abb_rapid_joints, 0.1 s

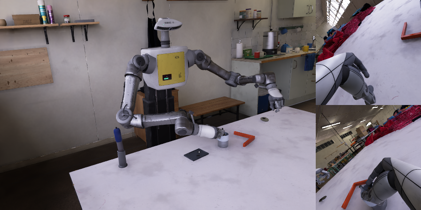R joints 28 33 -44 102 76 -28 44, 594 22 859, -26 89 -36, 96 28 -1, 9, tips 16 33 134, 16 68 135, 7 47 80, -11 43 71. L joints 5 56 -1 108 58 -66 -6, 573 506 869, 5 7 -100, -93 37 -2, 12, tips 16 -31 123, 18 -70 124, 6 -47 80, -11 -43 71. Torso joints 729. Base. Camera 1585 -842 1427, -86 42 -29, 46 89 -7
T_ROB_R: MoveAbsJ [28.1,33.3,-44.2,102.3,75.7,-28.0,43.8], vmax, fine, tool0;
T_ROB_R: g_MoveTo 9.1;
T_ROB_R: Set_thumb [15.6,32.6,134.5];
T_ROB_R: Set_index [16.4,68.3,135.3];
T_ROB_R: Set_middle [7.2,47.4,79.5];
T_ROB_R: Set_ring [-11.0,43.3,70.9];
T_ROB_L: MoveAbsJ [5.0,56.1,-0.6,108.3,57.7,-65.9,-5.8], vmax, fine, tool0;
T_ROB_L: g_MoveTo 11.9;
T_ROB_L: Set_thumb [16.3,-30.5,122.6];
T_ROB_L: Set_index [18.3,-70.4,124.0];
T_ROB_L: Set_middle [6.3,-46.7,80.0];
T_ROB_L: Set_ring [-10.8,-43.4,70.9];
Set_torso [728.9];
Set_base [0.0,0.0,0.0];

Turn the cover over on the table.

T_ROB_R: MoveAbsJ [28.1,33.3,-44.2,102.3,75.6,-28.0,43.8], vmax, fine, tool0;
T_ROB_R: g_MoveTo 9.5;
T_ROB_R: Set_thumb [15.8,32.6,134.5];
T_ROB_R: Set_index [16.2,67.9,135.3];
T_ROB_R: Set_middle [7.1,47.5,79.7];
T_ROB_R: Set_ring [-11.0,44.0,70.5];
T_ROB_L: MoveAbsJ [0.1,52.4,9.0,105.9,61.4,-70.0,-14.2], vmax, fine, tool0;
T_ROB_L: Set_thumb [16.8,-30.3,122.6];
T_ROB_L: Set_index [18.3,-70.4,124.2];
T_ROB_L: Set_middle [6.2,-46.7,80.1];
T_ROB_L: Set_ring [-10.8,-43.7,70.2];
Set_base [0.0,0.2,0.0];
